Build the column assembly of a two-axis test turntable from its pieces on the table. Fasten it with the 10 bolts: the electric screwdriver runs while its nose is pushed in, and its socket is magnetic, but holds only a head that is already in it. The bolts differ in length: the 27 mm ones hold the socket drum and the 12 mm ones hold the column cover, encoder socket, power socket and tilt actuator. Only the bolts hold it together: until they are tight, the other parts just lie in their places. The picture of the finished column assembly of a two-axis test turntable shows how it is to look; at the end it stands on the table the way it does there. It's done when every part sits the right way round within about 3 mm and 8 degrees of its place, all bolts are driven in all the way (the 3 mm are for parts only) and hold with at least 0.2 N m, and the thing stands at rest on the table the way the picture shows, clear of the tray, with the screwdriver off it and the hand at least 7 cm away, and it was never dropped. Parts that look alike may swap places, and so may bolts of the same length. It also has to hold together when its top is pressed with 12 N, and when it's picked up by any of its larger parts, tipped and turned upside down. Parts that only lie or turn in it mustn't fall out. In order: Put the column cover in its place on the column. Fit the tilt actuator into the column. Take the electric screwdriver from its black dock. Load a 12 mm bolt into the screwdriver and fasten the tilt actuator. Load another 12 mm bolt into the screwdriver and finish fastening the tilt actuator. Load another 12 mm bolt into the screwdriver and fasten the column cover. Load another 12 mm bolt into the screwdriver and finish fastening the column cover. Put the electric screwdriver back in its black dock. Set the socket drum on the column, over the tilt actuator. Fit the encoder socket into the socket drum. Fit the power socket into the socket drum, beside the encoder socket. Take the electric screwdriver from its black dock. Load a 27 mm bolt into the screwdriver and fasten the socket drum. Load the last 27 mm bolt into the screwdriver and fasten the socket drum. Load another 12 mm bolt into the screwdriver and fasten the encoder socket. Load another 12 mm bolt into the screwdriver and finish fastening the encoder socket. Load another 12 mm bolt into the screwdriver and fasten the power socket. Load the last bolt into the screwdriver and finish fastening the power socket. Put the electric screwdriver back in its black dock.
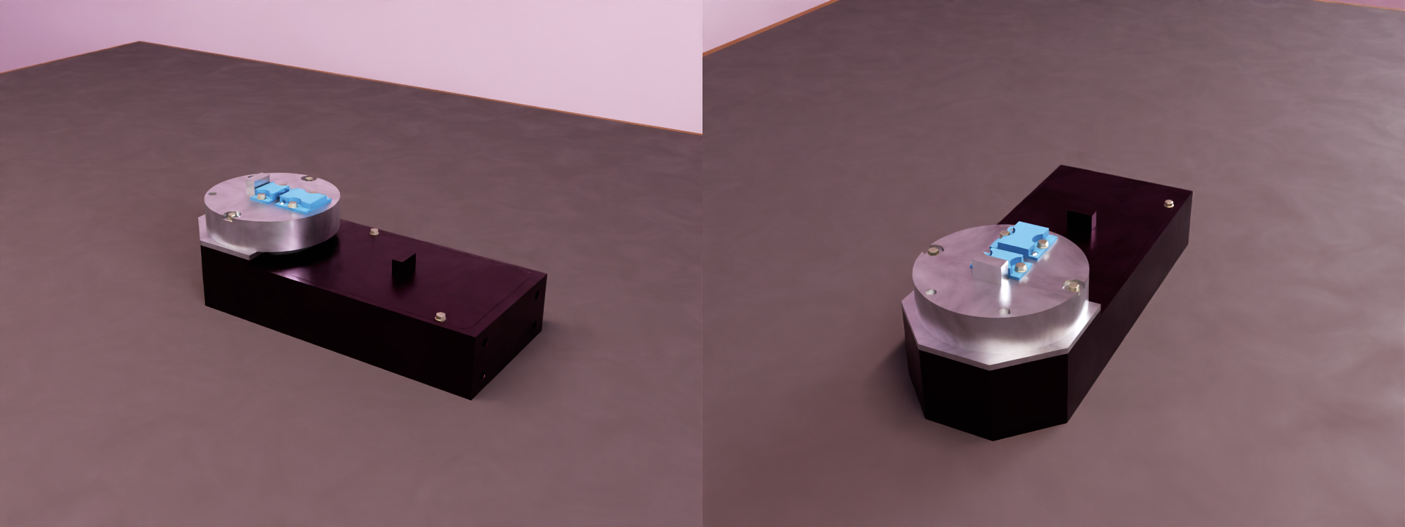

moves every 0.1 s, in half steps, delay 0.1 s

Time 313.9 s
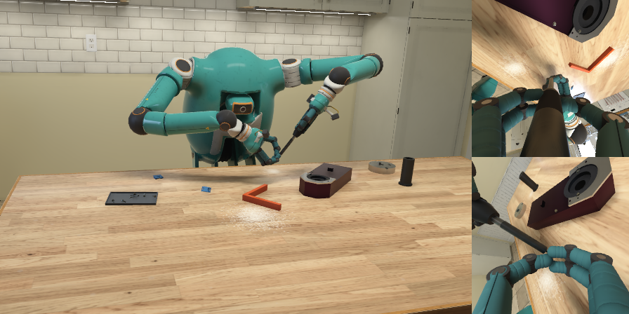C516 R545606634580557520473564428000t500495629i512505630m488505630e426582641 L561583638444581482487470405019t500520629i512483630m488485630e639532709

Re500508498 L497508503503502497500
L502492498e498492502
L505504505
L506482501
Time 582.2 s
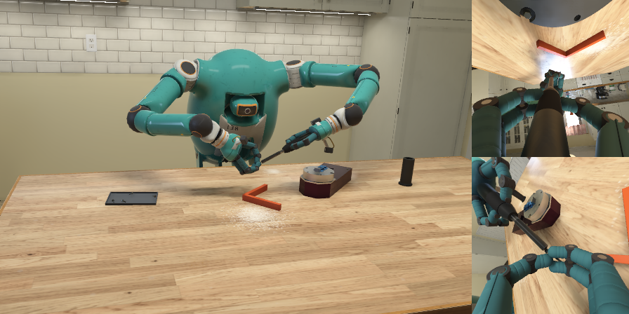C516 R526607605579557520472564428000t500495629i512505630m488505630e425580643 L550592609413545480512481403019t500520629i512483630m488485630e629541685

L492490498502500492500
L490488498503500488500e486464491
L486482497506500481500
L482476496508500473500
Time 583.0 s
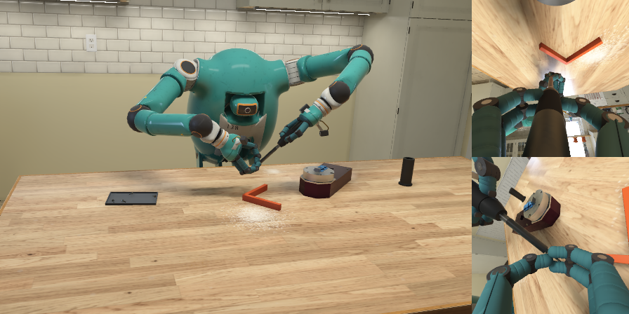C516 R526607605579557520472564428000t500495629i512505630m488505630e425580643 L545586608429569484510487401019t500520629i512483630m488485630e619522680

L485486495503502474500
L489490496512488484500
L492496498508492491500
L498498500501502496500
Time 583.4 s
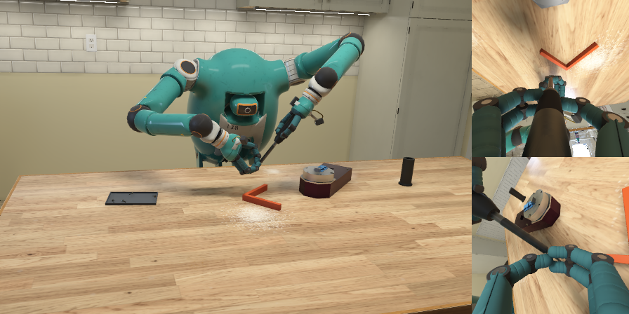C516 R526607605579557520472564428000t500495629i512505630m488505630e425580643 L542583607443581487506489401019t500520629i512483630m488485630e609513677

L502498500
L504494501498502500500
L507490504
L510484502
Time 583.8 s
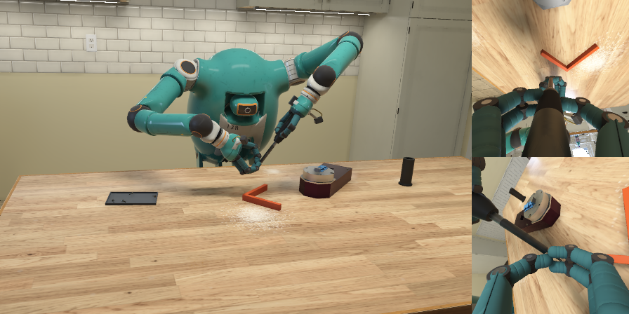C516 R526607605579557520472564428000t500495629i512505630m488505630e425580643 L542583607444582488505489401019t500520629i512483630m488485630e608512676

L514478503
L518474504
L518472504
L516474503
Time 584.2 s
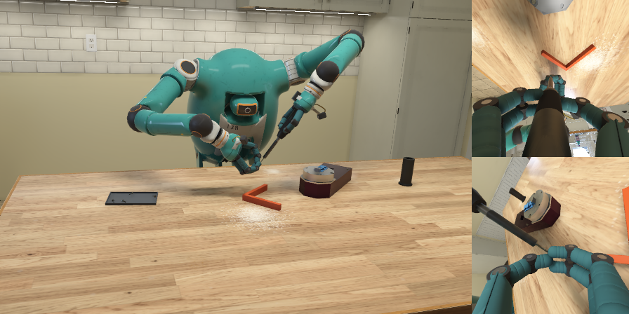C516 R526607605579557520472564428000t500495629i512505630m488505630e425580643 L545579607444582488505489401019t500520629i512483630m488485630e610510679

Ri500499500 L510484502
L498500500
hold
hold
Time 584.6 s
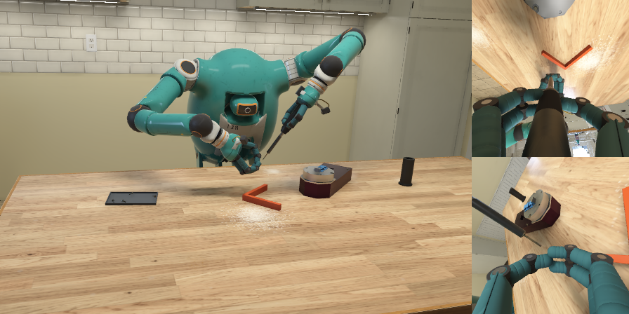C516 R526607605579557520472564428000t500495629i512504630m488505630e425580643 L546576608444582488505488401019t500520629i512483630m488485630e611509680

hold
hold
hold
L502498500
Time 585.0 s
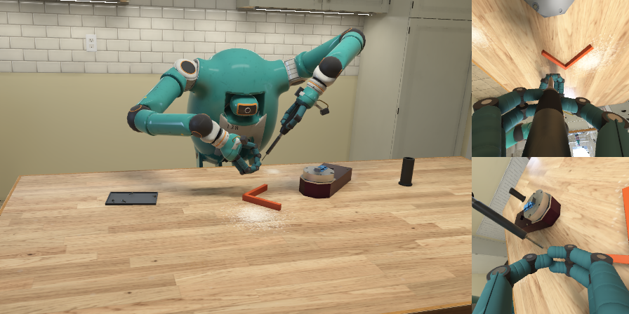C516 R526607605579557520472564428000t500495629i512504630m488505630e425580643 L546576608444582488504489401019t500520629i512483630m488485630e611509680

L504498501
L503498503500498500500
hold
hold
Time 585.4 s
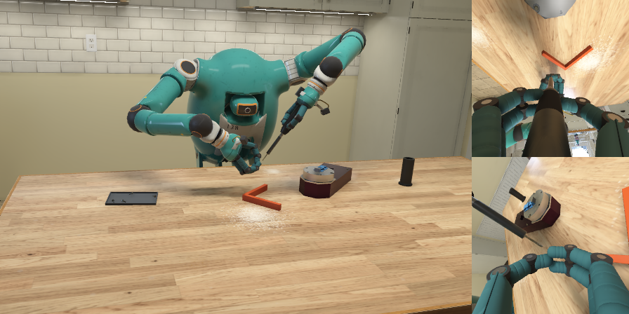C516 R526607605579557520472564428000t500495629i512504630m488505630e425580643 L547576608444582488505489401019t500520629i512483630m488485630e611509680

hold
hold
hold
hold
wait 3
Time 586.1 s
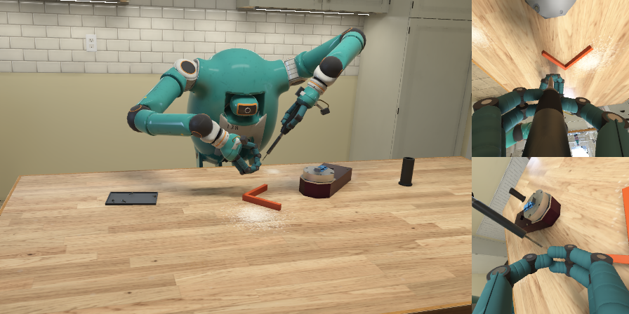C516 R526607605579557520472564428000t500495629i512504630m488505630e425580643 L547576608444582488505489401019t500520629i512483630m488485630e611509680

hold
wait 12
L506504501501498506500
L514512503501496515500
L525524505502492529500
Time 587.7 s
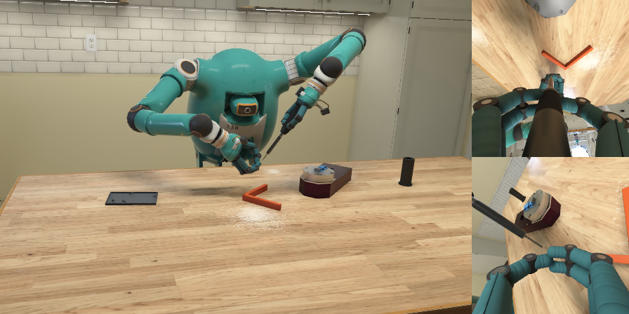C516 R526607605579557520472564428000t500495629i512504630m488505630e425580643 L547576608443581487506489401019t500520629i512483630m488485630e612510680

L533532507503488542500
L539538508504486548500
L537538510506486548500
L531530509504490538500
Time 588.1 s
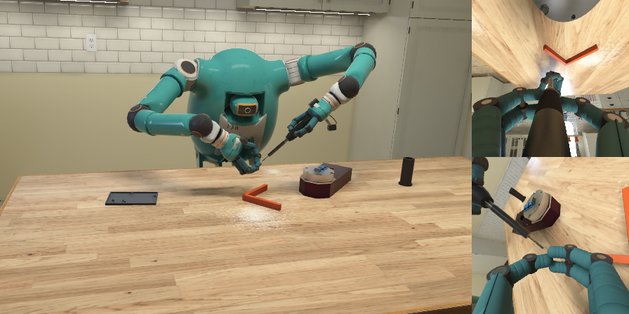C516 R526607605579557520472564428000t500495629i512504630m488505630e425580643 L553583609423562484517494402019t500520629i512483630m488485630e625524685

L522520505503494525500
L510508502501496515500
hold
hold
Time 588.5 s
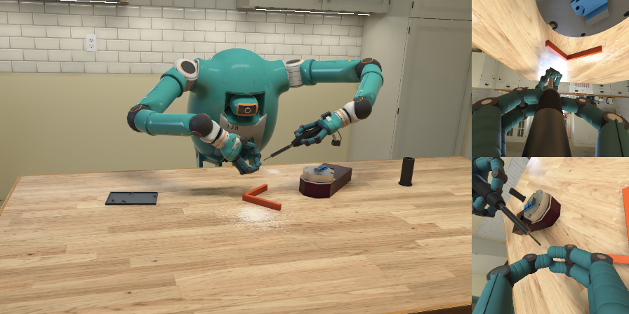C516 R526607605579557520472564428000t500495629i512504630m488505630e425580643 L558587611413545480523501403019t500520629i512483630m488485630e632536689

hold
L500500500
hold
hold
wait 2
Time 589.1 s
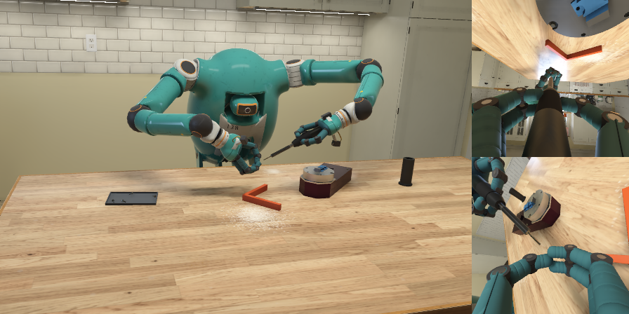C516 R526607605579557520472564428000t500495629i512504630m488505630e425580643 L558587611413545480523501403019t500520629i512483630m488485630e632536689

hold
hold
hold
hold
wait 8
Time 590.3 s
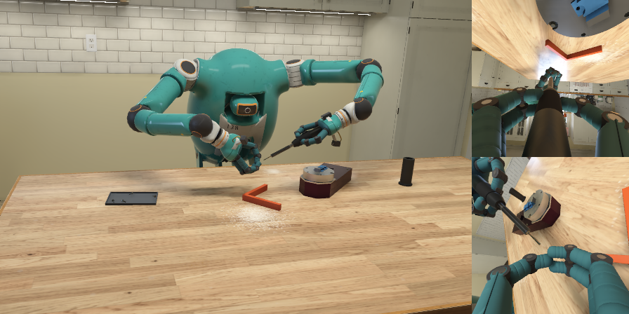C516 R526607605579557520472564428000t500495629i512504630m488505630e425580643 L558587611413545480523501403019t500520629i512483630m488485630e632536689

hold
hold
hold
hold
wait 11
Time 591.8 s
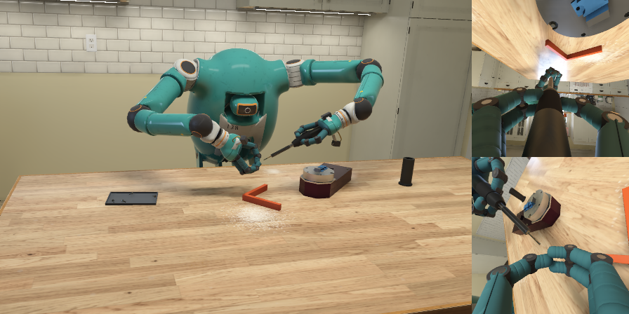C516 R526607605579557520472564428000t500495629i512504630m488505630e425580643 L558587611413545480523501403019t500520629i512483630m488485630e632536689

hold
hold
hold
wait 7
R498500500m500499500
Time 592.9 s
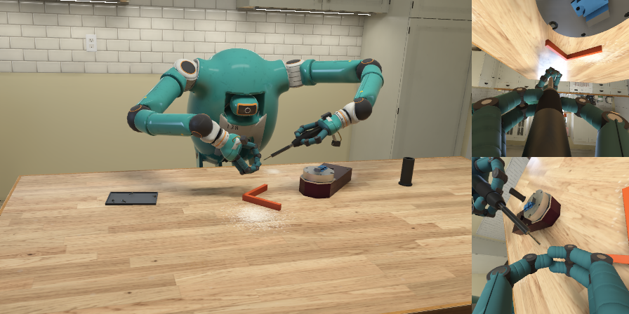C516 R526607605579557520472564428000t500495629i512504630m488505630e425580643 L558587611413545480523501403019t500520629i512483630m488485630e632536689

R484500497497498503500t500491507i500510508m500510508
R467502491492496509500t500471515i500533516m500532516
R444500484485492513500t500453516i500545516m500547515
R425502480482488519500t500458510i500542509m500538508
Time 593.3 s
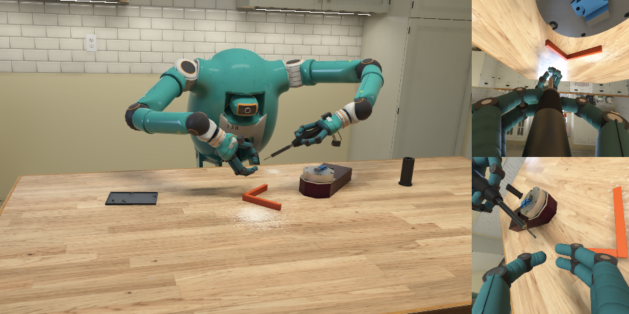C516 R521607603576561519471559425027t500478640i512523642m488523642e423579643 L558587611413545480523501403019t500520629i512483630m488485630e632536689

R411502477479486522500t500472502i500527501m500526501
R405504476478484524500i500513499
R405504476480482526500t500494499
R407506474480482526500t500498500m500503500
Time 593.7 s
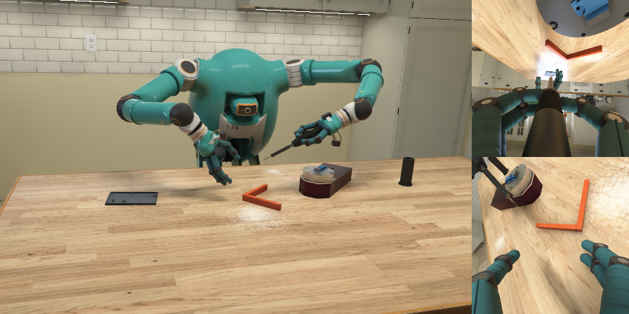C516 R501608598563576516472542414097t500442645i512557647m488556646e416572644 L558587611413545480523501403019t500520629i512483630m488485630e632536689

R407506474480482526500
R405506476482482527500e476462505
R407504476484480525500
R405504474484480525500
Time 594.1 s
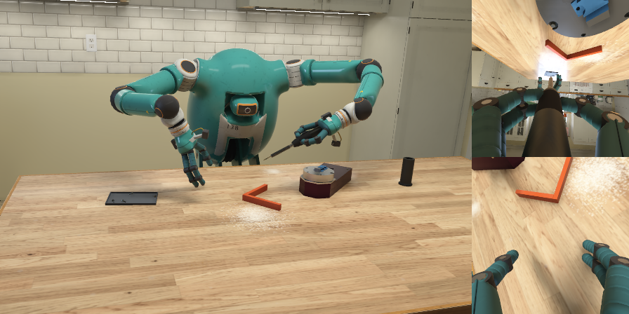C516 R479610592544589512478523405100t500441646i512558647m488558646e410564645 L558587611413545480523501403019t500520629i512483630m488485630e632536689

R405506474484480527500
R405506474486480528500
R405506474488480528500
R407506474488478528500
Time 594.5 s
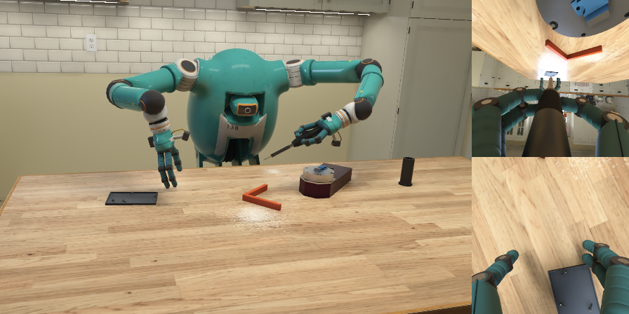C516 R458611586524597507490509401100t500441646i512558647m488558646e407559647 L558587611413545480523501403019t500520629i512483630m488485630e632536689

R409504476490478527500
R419506478493482525500
R440504485494486519500
R461502490496490511500
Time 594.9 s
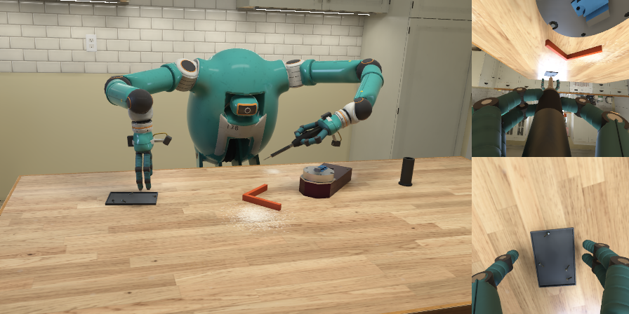C516 R438612581505600502504502400100t500441646i512558647m488558646e405556648 L558587611413545480523501403019t500520629i512483630m488485630e632536689

R481500494
R494500499499500504500
R500500500500500502500
R502500500
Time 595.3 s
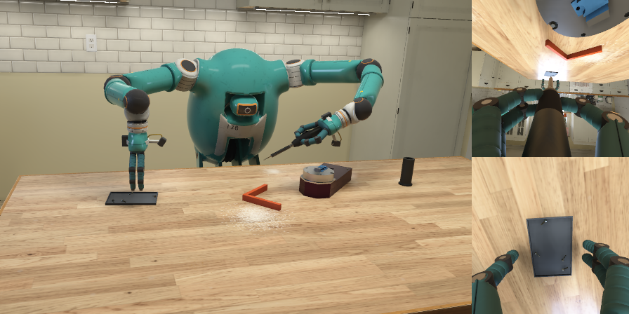C516 R434613580501600501508501400100t500441646i512558647m488558646e405555648 L558587611413545480523501403019t500520629i512483630m488485630e632536689

hold
hold
hold
hold
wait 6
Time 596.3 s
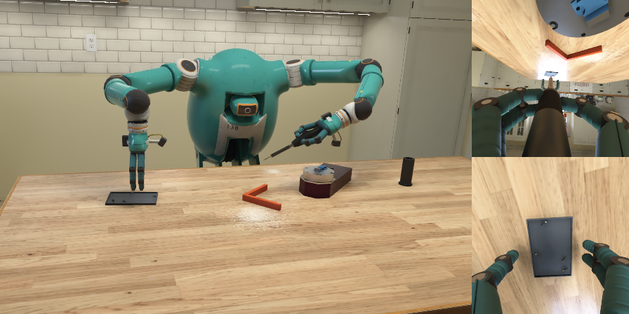C516 R435613580501600501508501400100t500441646i512558647m488558646e405555648 L558587611413545480523501403019t500520629i512483630m488485630e632536689

hold
hold
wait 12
Lt500487494
hold
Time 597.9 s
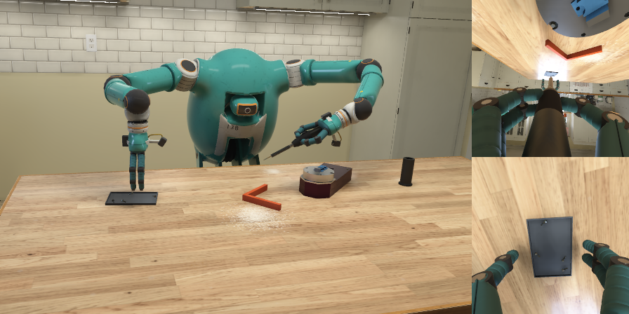C516 R435613580501600501508501400100t500441646i512558647m488558646e405555648 L558587611413545480523501403019t500520629i512483630m488485630e632536689

hold
Lt500487493
R504500501
R517500506e502494498
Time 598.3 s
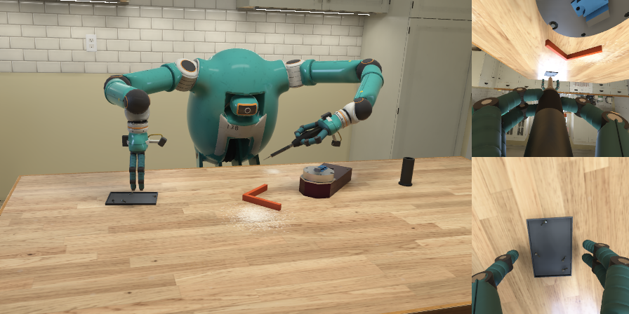C516 R435613580501600501508501400100t500441646i512558647m488558646e405555648 L558587611413545480523501403019t500520629i512483630m488485630e632536689

R537500510
R562498515
R581498522
R593494522
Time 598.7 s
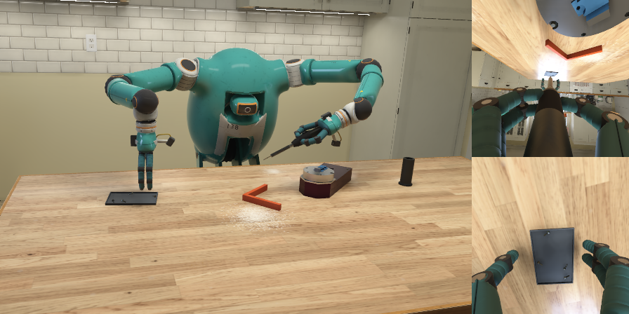C516 R443613582501600501508501400100t500441646i512558647m488558646e406555647 L558587611413545480523501403019t500520629i512483630m488485630e632536689

R595496522
R597498523
R599498525500500500500e544508475
R599498525
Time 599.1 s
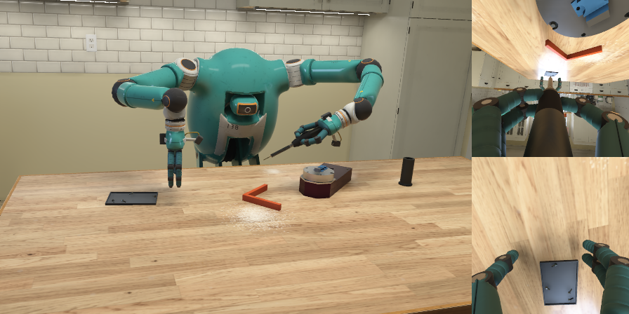C516 R464612587501600501508501400100t500441646i512558647m488558646e414558642 L558587611413545480523501403019t500520629i512483630m488485630e632536689

R597498527
R595496524
R595494524
R595496524
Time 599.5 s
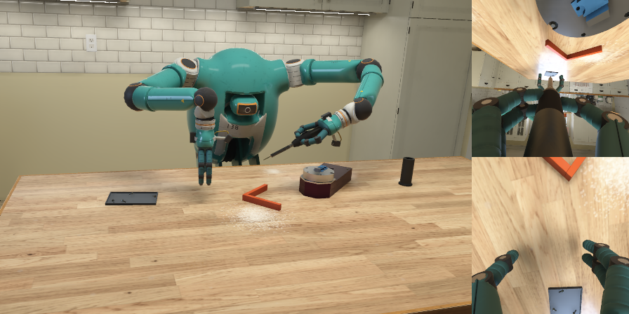C516 R486611592501600501508501400100t500441646i512558647m488558646e426560637 L558587611413545480523501403019t500520629i512483630m488485630e632536689

R599498525
R599498525e574500481
R597496525
R591494524
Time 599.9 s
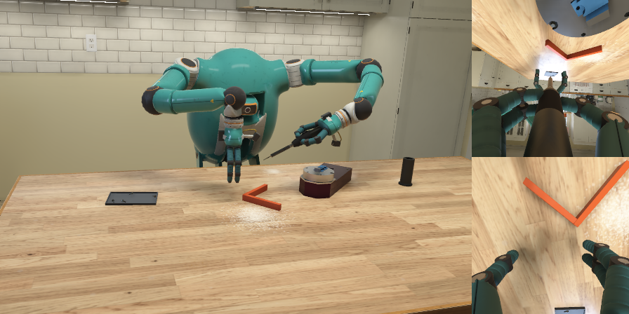C516 R507611598500600501508501400100t500441646i512558647m488558646e441562632 L558587610413545480523501403019t500520629i512483630m488485630e632536689

R582496520
R560500515
R537498510
R515498505
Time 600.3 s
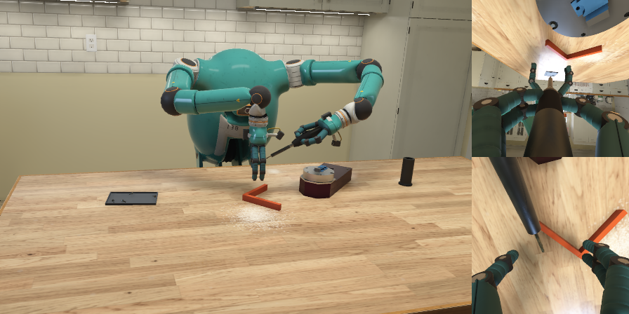C516 R525610602500600501508501400100t500441646i512558647m488558646e456562631 L558587611413545480523501403019t500520629i512483630m488485630e632536689

hold
hold
hold
hold
hold
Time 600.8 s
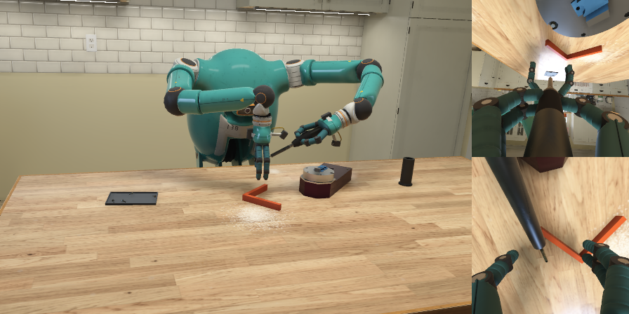C516 R527609603501600501508501400100t500441646i512558647m488558646e458562631 L558587611413545480523501403019t500520629i512483630m488485630e632536689

hold
hold
hold
hold
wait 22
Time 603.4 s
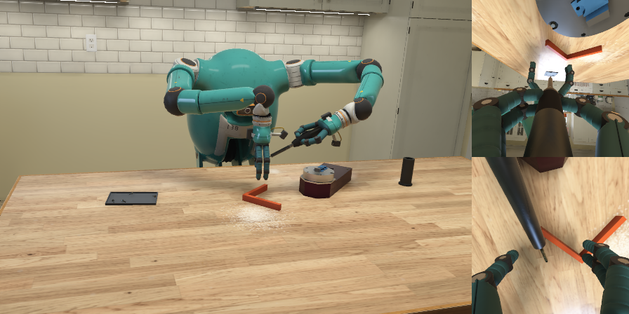C516 R527609603501600501508501400100t500441646i512558647m488558646e458562631 L558587611413545480523501403019t500520629i512483630m488485630e632536689

hold
hold
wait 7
R508494502
R522484505
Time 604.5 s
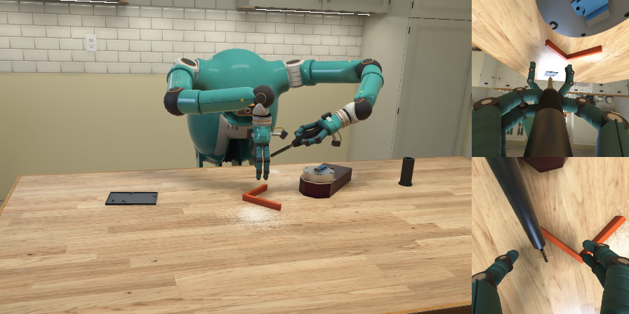C516 R527609603501600501508501400100t500441646i512558647m488558646e458562631 L558587611413545480523501403019t500520629i512483630m488485630e632536689

R541470511500498500500
R560456515
R575452520498496502500
R581456522
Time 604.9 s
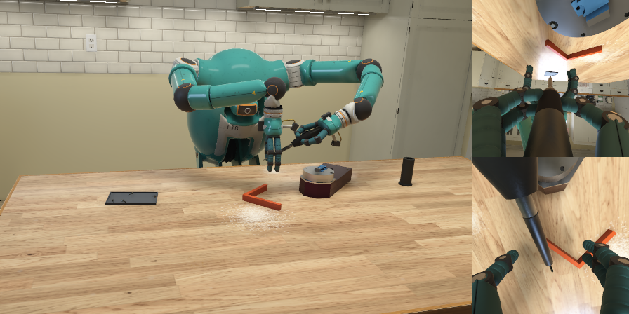C516 R537602606501600501509501400100t500441646i512558647m488558646e466558631 L558587611413545480523501403019t500520629i512483630m488485630e632536689

R568468519500498500500
R548480512
R527490506
R510496502
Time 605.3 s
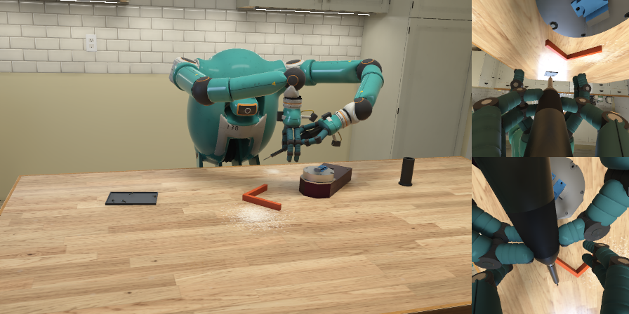C516 R551596609500600500511500401100t500441646i512558647m488558646e481553634 L558587611413545480523501403019t500520629i512483630m488485630e632536689

R502500500
hold
hold
hold
hold
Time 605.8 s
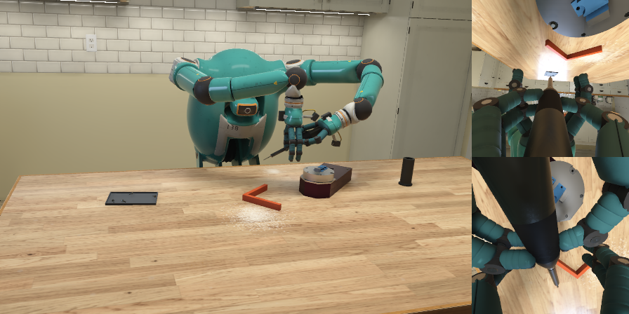C516 R551596609500600500511500401100t500441646i512558647m488558646e482552634 L558587611413545480523501403019t500520629i512483630m488485630e632536689

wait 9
Lt500487492
Li500513494
hold
hold
hold
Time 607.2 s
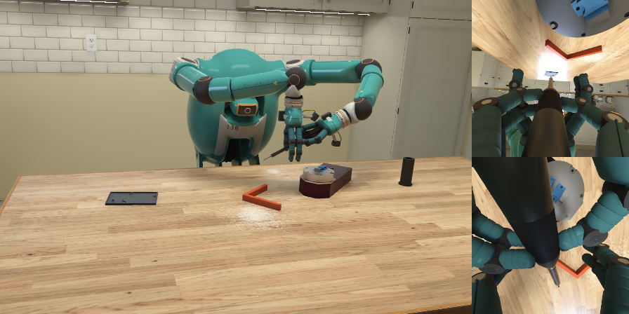C516 R551596609500600500511500401100t500441646i512558647m488558646e482552634 L558587611413545480523501403019t500520629i512483630m488485630e632536689

hold
hold
Lt500487493
hold
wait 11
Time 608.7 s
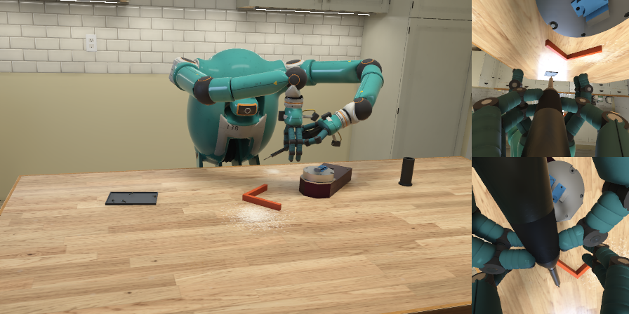C516 R551596609500600500511500401100t500441646i512558647m488558646e482552634 L558587611413545480523501403019t500520629i512483630m488485630e632536689

hold
Li500513493
hold
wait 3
R492502498e490494498
